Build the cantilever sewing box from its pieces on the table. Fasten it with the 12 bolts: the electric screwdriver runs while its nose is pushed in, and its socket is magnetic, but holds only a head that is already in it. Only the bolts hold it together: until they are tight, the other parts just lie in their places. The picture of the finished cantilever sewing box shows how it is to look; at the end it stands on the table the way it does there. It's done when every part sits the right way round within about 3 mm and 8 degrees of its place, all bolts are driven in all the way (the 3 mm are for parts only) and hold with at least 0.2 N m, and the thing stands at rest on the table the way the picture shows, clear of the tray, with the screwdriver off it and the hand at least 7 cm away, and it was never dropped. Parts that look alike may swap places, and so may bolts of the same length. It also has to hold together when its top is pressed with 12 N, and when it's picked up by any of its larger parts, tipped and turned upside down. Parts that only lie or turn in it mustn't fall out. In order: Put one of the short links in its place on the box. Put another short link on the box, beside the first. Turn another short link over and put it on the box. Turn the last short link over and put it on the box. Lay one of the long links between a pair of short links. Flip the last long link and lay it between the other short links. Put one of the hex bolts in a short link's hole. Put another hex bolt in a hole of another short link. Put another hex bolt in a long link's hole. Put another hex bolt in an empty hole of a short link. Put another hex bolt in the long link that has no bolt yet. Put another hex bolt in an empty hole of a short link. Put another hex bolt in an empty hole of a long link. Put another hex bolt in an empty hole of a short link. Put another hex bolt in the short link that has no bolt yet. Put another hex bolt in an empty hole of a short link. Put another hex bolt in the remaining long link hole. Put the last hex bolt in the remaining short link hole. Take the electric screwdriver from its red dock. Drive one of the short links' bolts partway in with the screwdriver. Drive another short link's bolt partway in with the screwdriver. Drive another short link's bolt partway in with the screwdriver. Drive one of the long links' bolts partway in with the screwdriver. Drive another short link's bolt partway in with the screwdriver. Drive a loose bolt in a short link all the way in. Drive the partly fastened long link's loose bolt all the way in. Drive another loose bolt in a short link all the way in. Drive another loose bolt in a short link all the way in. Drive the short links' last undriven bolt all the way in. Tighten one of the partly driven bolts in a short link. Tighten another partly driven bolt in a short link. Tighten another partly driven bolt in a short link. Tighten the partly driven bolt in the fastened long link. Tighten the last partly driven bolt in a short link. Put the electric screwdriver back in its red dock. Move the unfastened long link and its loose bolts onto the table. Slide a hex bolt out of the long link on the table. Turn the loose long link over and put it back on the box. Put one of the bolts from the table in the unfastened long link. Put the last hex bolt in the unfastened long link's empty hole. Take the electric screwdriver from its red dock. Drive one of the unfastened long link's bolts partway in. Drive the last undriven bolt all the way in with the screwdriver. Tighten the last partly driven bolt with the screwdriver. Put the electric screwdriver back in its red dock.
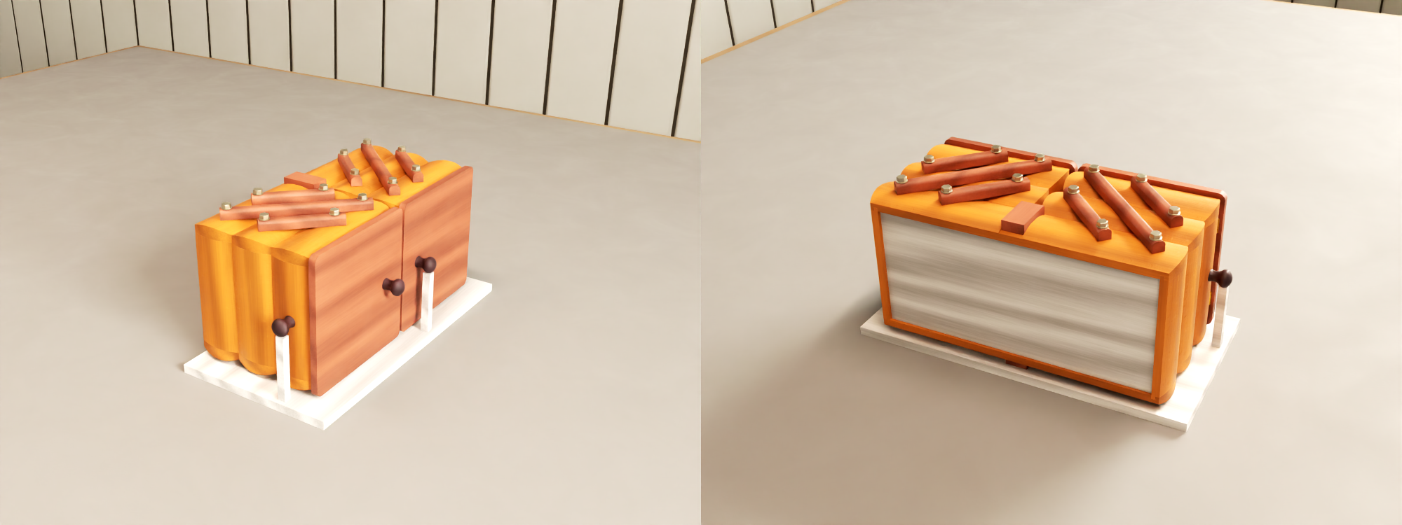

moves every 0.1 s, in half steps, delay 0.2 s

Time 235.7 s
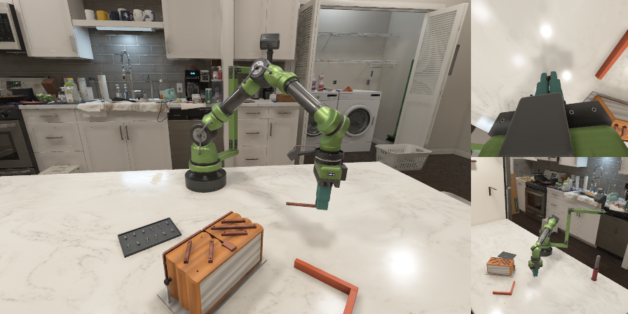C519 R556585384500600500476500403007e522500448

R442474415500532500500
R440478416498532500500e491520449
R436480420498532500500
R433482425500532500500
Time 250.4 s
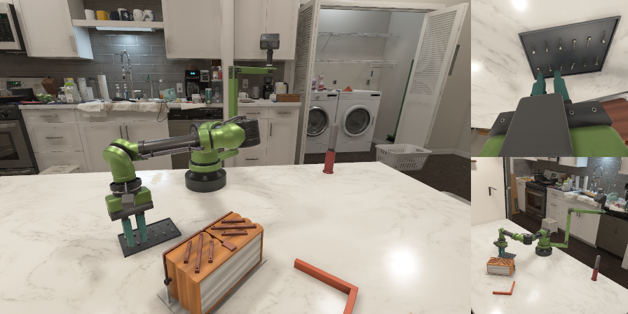C519 R437602372509599489580500561020e506538402

R505512503500494500500
R505512503500496500500
R502510502
R500508500
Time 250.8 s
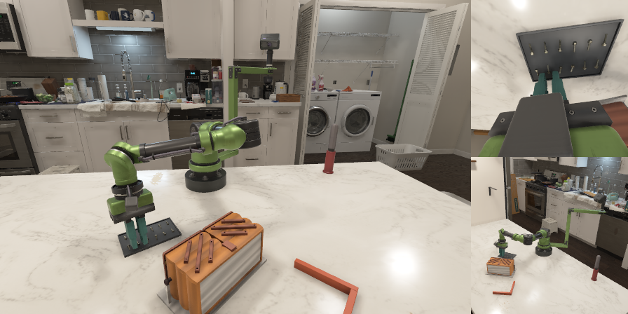C519 R438604372509599489577500563014e506539402

R500506500
hold
R502504500500500500486
hold
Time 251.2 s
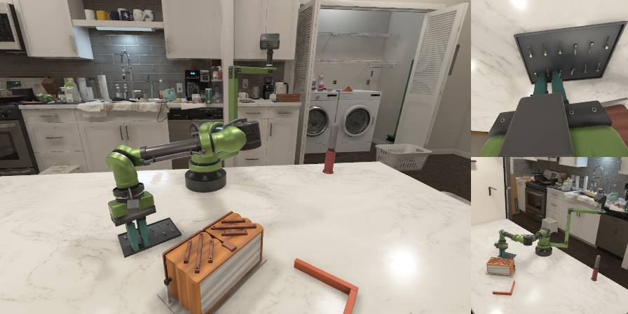C519 R438606372509599489577500564014e507540402

hold
hold
hold
hold
hold
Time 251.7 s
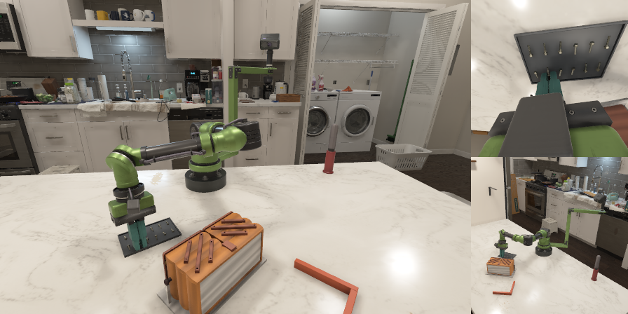C519 R438606372509599489577501564006e507540402

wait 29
R500498502
R500490502
R500476500500500498500
R502460500495498495500e492468503
R508442497488496490500
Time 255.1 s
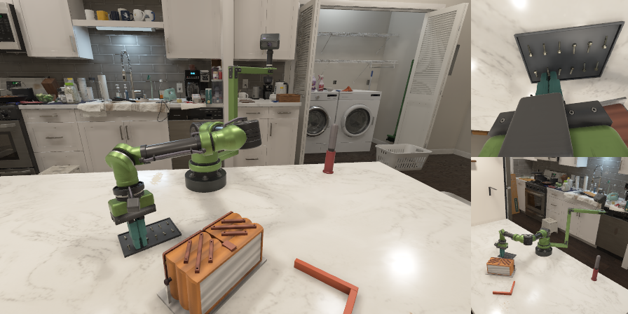C519 R438605372509599489577500564006e507539402

R523424492481492483500
R538414485476490478500
R551416478473488473500
R562424474469488467500e485424537
